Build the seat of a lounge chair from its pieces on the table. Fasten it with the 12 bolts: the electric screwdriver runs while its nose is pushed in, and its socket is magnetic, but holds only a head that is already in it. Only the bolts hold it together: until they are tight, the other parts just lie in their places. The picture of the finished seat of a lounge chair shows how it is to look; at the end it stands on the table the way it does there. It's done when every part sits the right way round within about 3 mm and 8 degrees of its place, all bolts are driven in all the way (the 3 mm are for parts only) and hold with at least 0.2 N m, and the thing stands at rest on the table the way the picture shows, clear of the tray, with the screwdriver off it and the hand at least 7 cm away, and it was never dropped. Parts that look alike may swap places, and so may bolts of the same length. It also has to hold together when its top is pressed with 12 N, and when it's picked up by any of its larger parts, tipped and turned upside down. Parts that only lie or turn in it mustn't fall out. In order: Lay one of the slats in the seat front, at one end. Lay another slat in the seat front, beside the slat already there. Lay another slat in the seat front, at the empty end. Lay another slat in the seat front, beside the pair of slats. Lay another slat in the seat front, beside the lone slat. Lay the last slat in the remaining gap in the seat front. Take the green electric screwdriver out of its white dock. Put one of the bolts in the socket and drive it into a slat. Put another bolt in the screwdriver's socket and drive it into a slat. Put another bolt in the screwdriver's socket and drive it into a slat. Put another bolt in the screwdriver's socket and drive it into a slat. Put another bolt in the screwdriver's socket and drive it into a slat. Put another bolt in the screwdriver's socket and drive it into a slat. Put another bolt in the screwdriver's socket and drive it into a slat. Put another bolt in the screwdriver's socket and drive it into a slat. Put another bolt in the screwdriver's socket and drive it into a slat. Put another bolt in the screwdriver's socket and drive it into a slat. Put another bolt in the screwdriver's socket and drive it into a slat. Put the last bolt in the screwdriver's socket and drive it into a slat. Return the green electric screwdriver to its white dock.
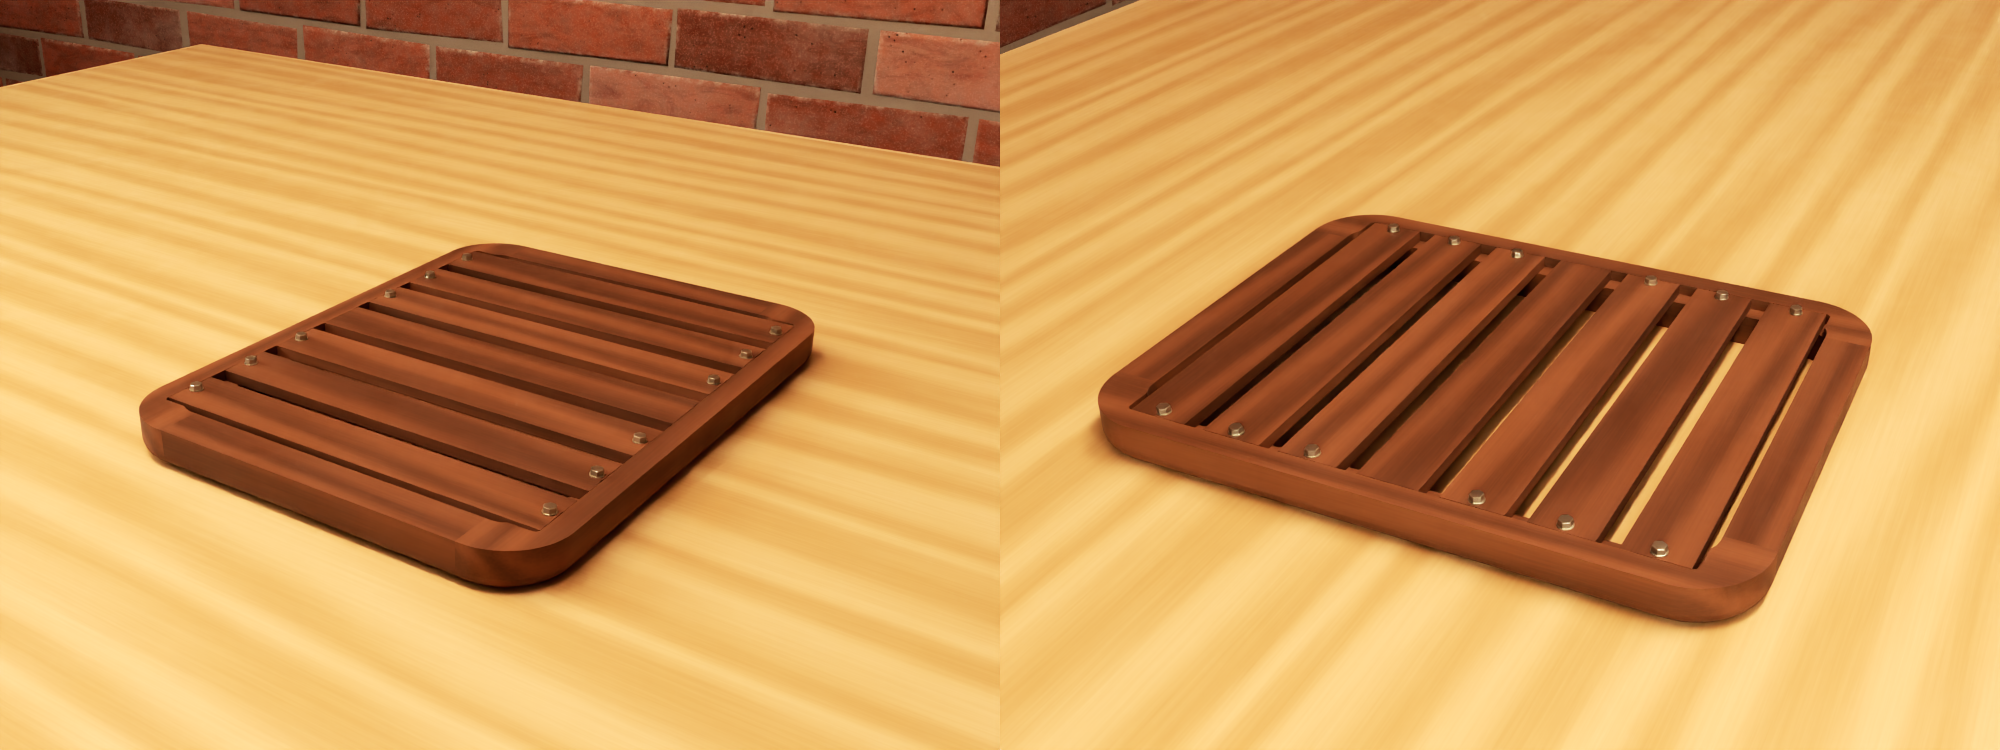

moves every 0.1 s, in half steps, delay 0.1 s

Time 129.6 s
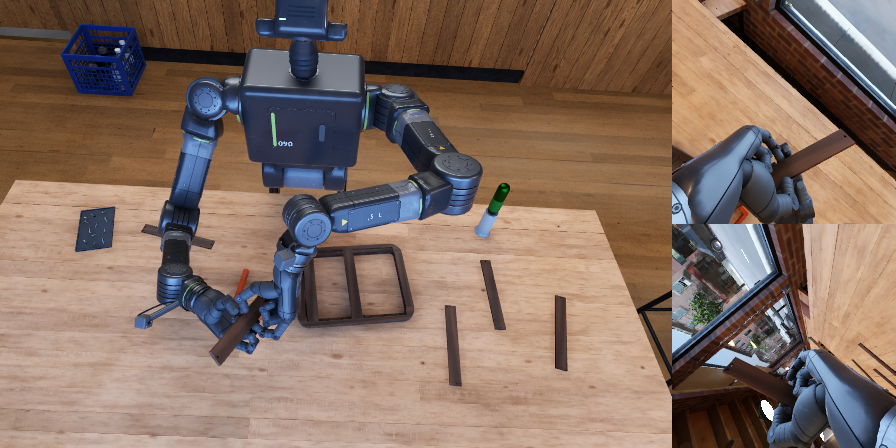C553 R468688338562426474553564444025t516519607i516575607m506543572r490540562l478539556e410742434 L468691340419556482444437554014t517473607i517434608m506455563r490457556l478458551e564659399

R469530504m500500501r500500502l500500502
R466534503r500500502l500500502
R472530504r500500502
R482520505r500500502l500500501
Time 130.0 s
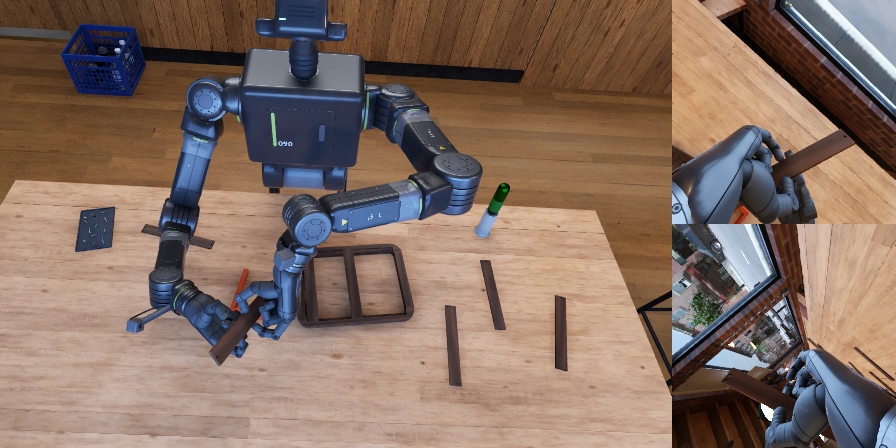C553 R461695338562426474553564444025t516519607i516575607m506543574r490540565l479539559e409744438 L468691340419556482444437554014t517473607i517434608m506455563r490457556l478458551e564659399

R491508504l500500501
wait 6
R501498502
hold
hold
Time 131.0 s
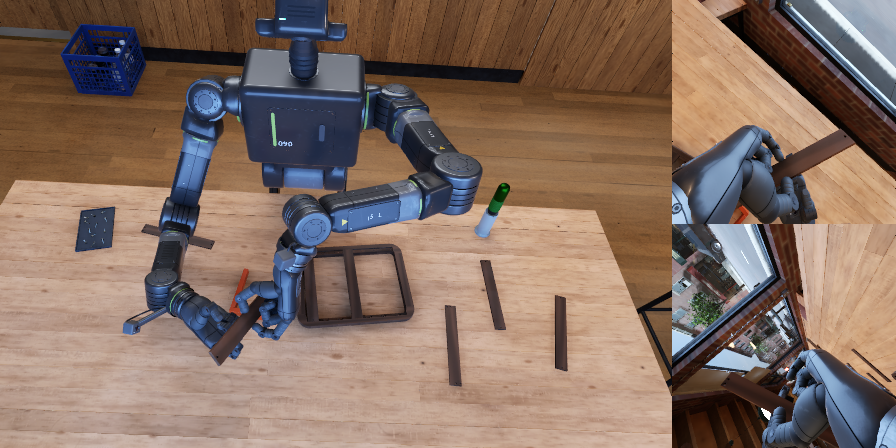C553 R460696338562426474553564444025t516519607i516575607m506543574r490540566l479539560e409744438 L468691340419556482444437554014t517473607i517434608m506455563r490457556l478458551e564659399

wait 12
Lt499495498
hold
hold
hold
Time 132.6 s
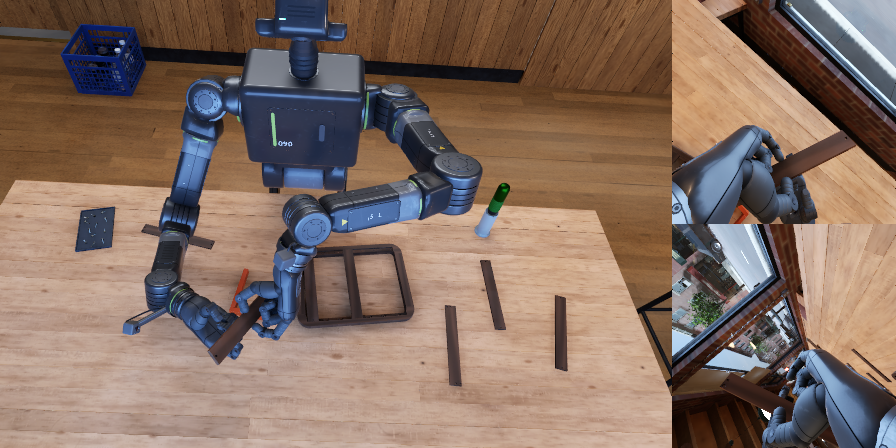C553 R460696338562426474553564444025t516519607i516575607m506543574r490540566l479539560e409744438 L468691340419556482444437554014t516473607i517434608m506455563r490457556l478458551e564659399

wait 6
R498498504498500504500 L504502507498504501500
R484502513493498514500t500503499i500497499m500500499r500500499l500500499 L511514517493516500500
R468506521484496527500t501505499i501495499m500500497r500500497l501500497 L520530530486530497500
R451512532478494539500t501506499i501494499 L529544541481542496500
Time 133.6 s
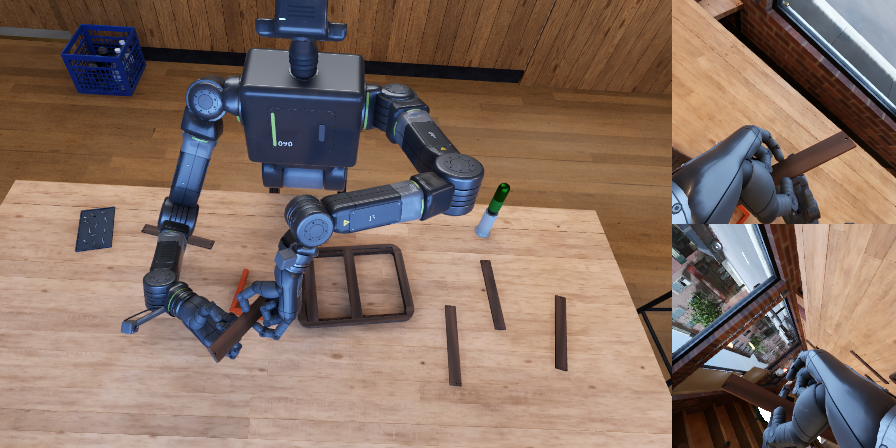C553 R458697340567429477549565443022t516521606i517573607m506543573r490540565l479539559e405743439 L469693342418556486448439560014t516473607i517434608m506455563r490457556l478458551e568661399

R442516536475494545500t500499500i500502501m500500499r500500499l501500500 L533552550478552495500e573538519
R440516537472494549500m500500503r500500502l500500502e426468515 L533552555475556495500t501495498
R442516536474492551500 L531552558475556495500
R443510537471492550500r500500502 L530550557475556495500
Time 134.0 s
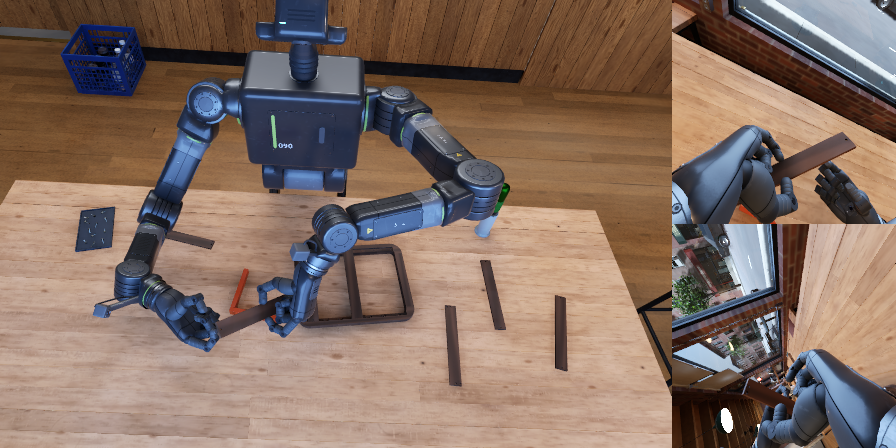C553 R448700347586451490531567433022t516522606i517573607m506543573r490540565l479539559e391737442 L475704353419558506471451583014t516473607i517434608m506455563r490457556l478458551e582668404

R445522541474492551500 L531562558477556494500
R445518541471494550500 L532556556475558495500
R444518542472494552500 L532552556475558495500
R447516540472492552500 L531550558475558495500
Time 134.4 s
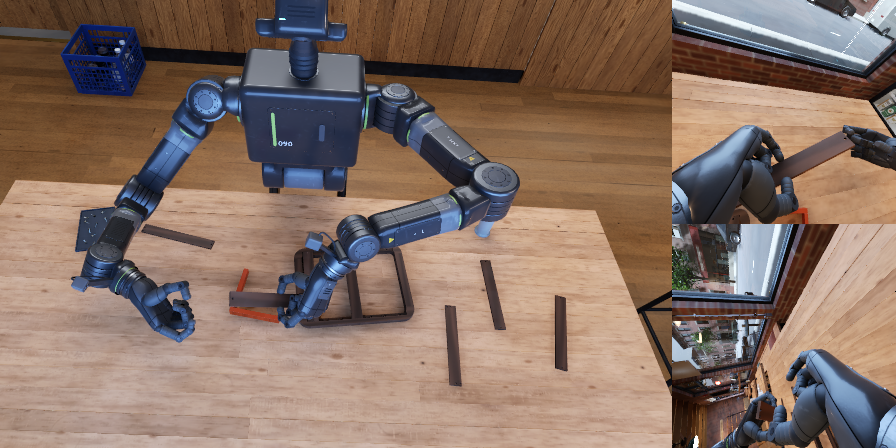C553 R438705355598482501512561422023t516521606i517574607m506543574r490540566l479539559e380731447 L481715365427563525504467594014t517473607i517435608m506455563r490457556l478458551e592676409

R448514537472492552500 L529550560475558495500
R447514540472492549500 L529554560475556495500
R446516542472494549500 L530556557474556493500
R450518545472494549500 L531554558474558493500
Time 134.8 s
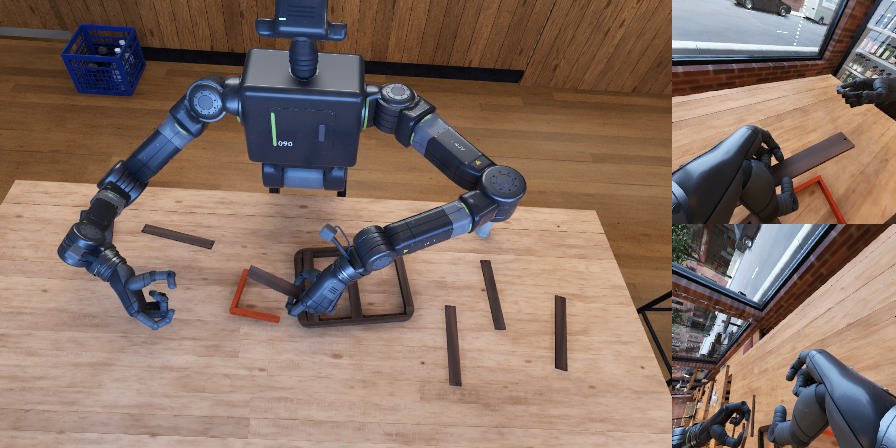C553 R428710363598518506497547412023t516521606i517574607m506543574r490540566l479539559e371724454 L488726377442571539539482590014t517474607i517435608m506455563r490457556l478458551e598684414

R454516542472492549500 L532552560475558495500i501507496
R455516544472492552500 L532554560475558495500
R454516542472492552500 L531556561475558495500e510528515
R454516542474494551500 L528556558475558495500t499495497i501507497
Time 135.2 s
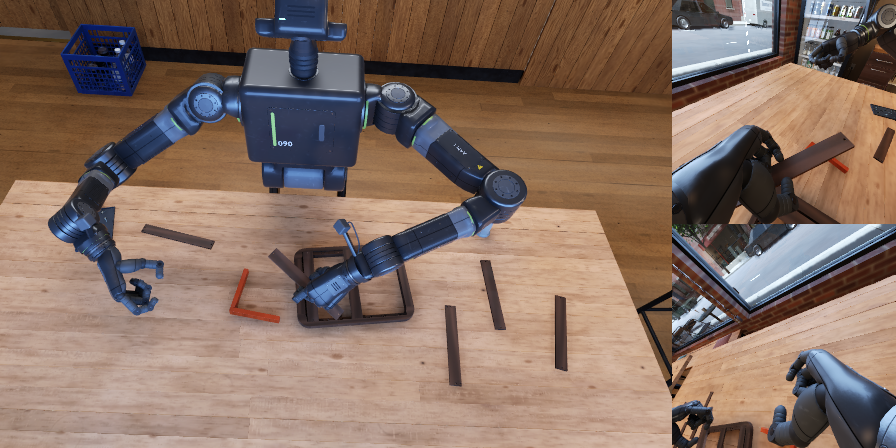C553 R419715371588547504489529405023t516521606i517574607m506543574r490540566l479539559e365719462 L494737388459580545567493574014t517474607i518435607m506455563r490457556l478458551e601689417

R451518542472494549500 L528558558475558495500
R453520545474492551500 L528560558475558495500
R454522547474492551500 L527560559475556495500
R456522546472492549500 L528566561475556495500
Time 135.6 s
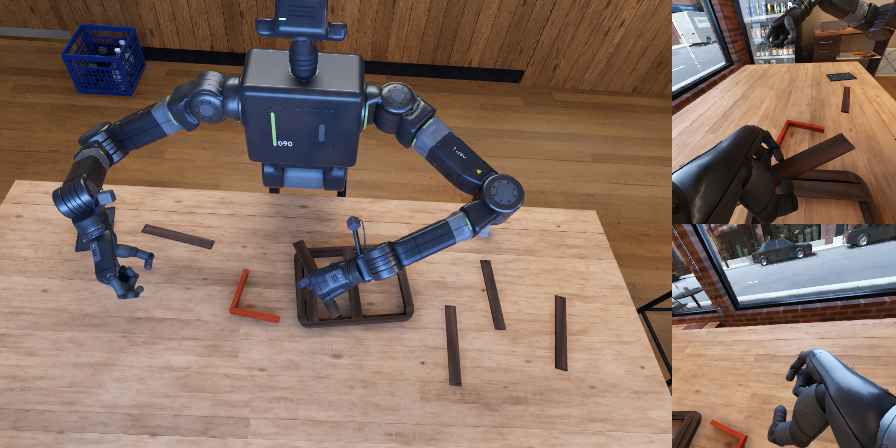C553 R408721380563577495487504401023t516521606i517574607m506543574r490540566l479539559e360713478 L502750401482589541592501539014t516474607i517435607m506455563r490457556l478458551e602696420

R457522545472494549500 L525566553478550495500e498518504
R456520543474494551500 L517556534485532495500
R460518541474494548500 L507542514
R465516535480494539500 L503526505
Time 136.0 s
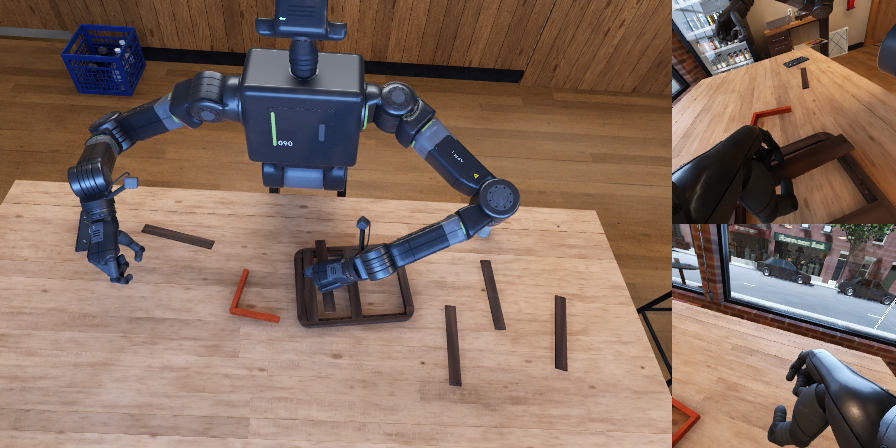C553 R398726389534592481494482402023t516521606i517574607m506543574r490540566l479539559e364719491 L507763409495594533599501512014t516474607i517435607m506455563r490457556l478458551e601699421

R477512527487496528500 L503516501500500500500
R490506514493498514500
L502504499
Lt500495497
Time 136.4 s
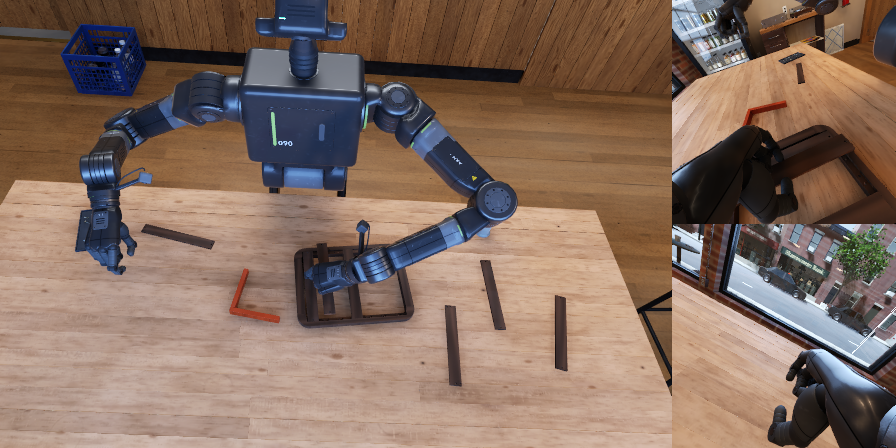C553 R393729393519594473500473404023t516521606i517574607m506543574r490540566l479539559e367722497 L507766409495594533599501511014t516474607i517435607m506455563r490457556l478458551e601701421

hold
hold
hold
hold
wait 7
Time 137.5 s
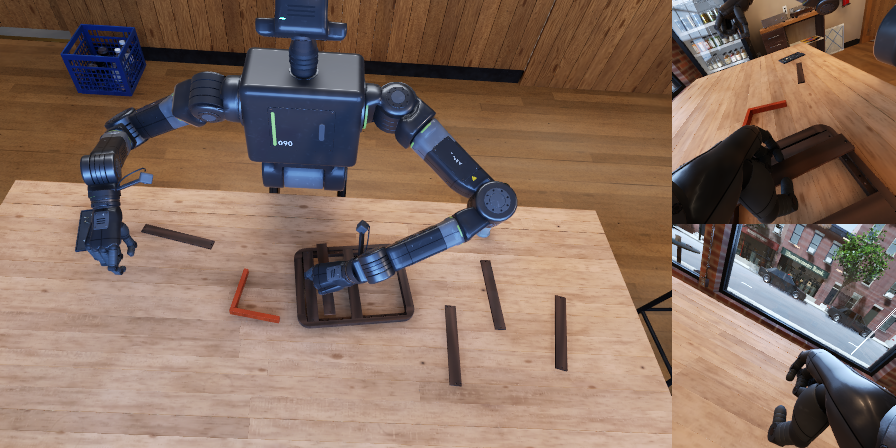C553 R393729393520594473500473404023t516521606i517574607m506543574r490540566l479539559e367722497 L507766409495594533599501512014t516474607i517435607m506455563r490457556l478458551e601701421

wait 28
Li501506498
hold
Li501507497
hold
hold
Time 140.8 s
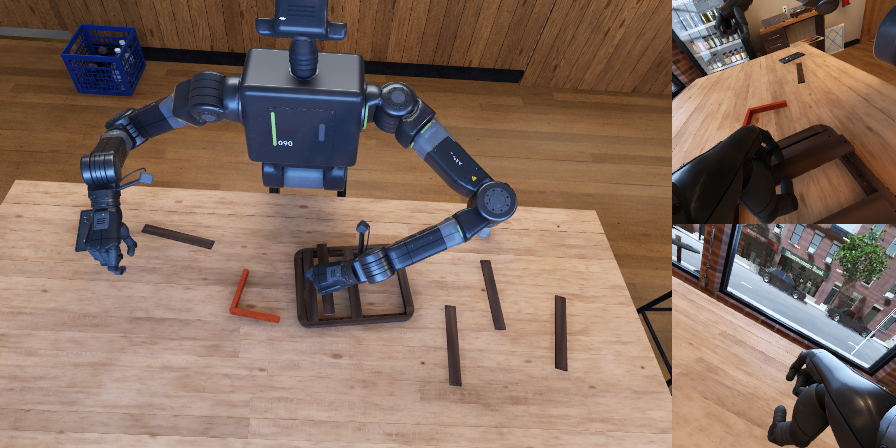C553 R393729393520594473500473404023t516521606i517574607m506543574r490540566l479539559e367722497 L507766409495594533599501512014t516473607i517434608m506455563r490457556l478458551e601701421

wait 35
L500502500
L499518498500502500500
L499536498
L499538498
L503528501
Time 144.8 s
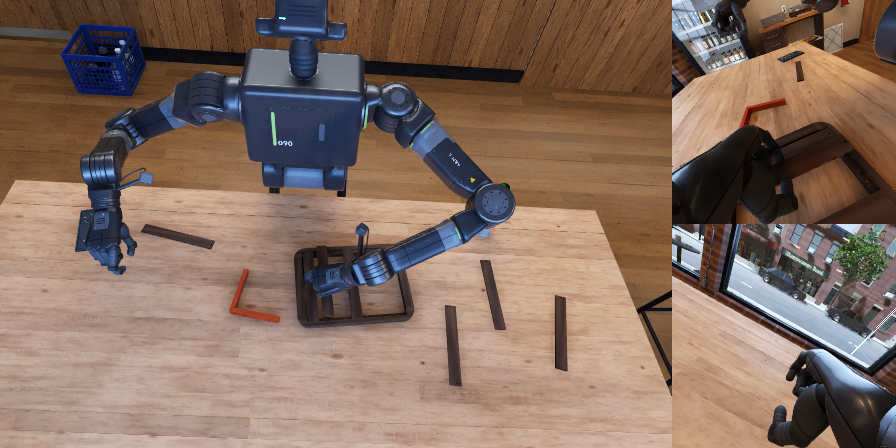C553 R393729393520594473500473404023t516521606i517574607m506543574r490540566l479539559e367722497 L507771409496594533599501511014t516473607i517434608m506455563r490457556l478458551e600704421

L503516498
L504510499
L502504499
Lt500496498i501506497
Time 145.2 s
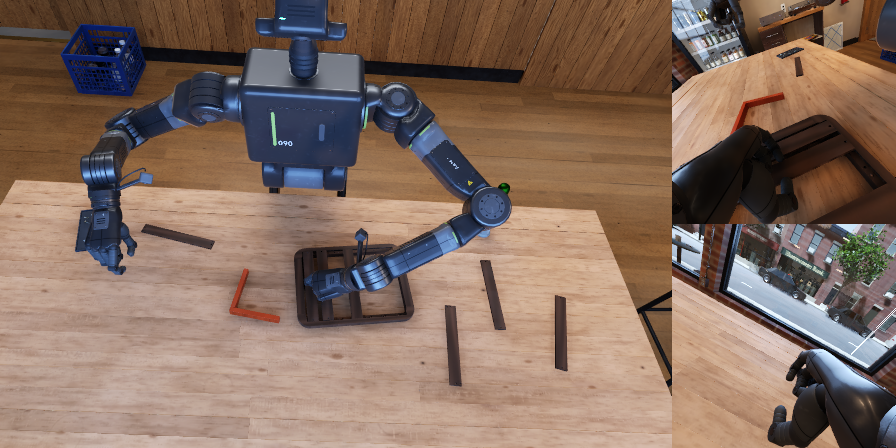C553 R393729393520594473500473404023t516521606i517574607m506543574r490540566l479539559e367722497 L507774409496594533599501511014t516473607i517434608m506455563r490457556l478458551e599705421

Lt500499499i501502499
Lt500501500i500499500
L503498501
Lt500502500
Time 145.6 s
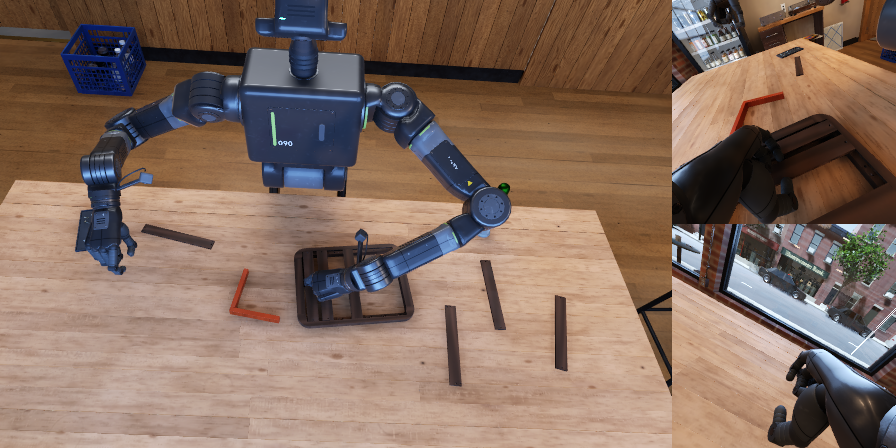C553 R393729393520594473500473404023t516521606i517574607m506543574r490540566l479539559e367722497 L507774409496594533599501511014t517474607i518434608m506455563r489457556l478458551e599705421

L504500499t500501500i499499500m500501504r500501503l500501503
L503500501t501500500i500499500m500501505r500501505l500502504
L497500499t500499500m500501505r500501505
L493498500t500499500
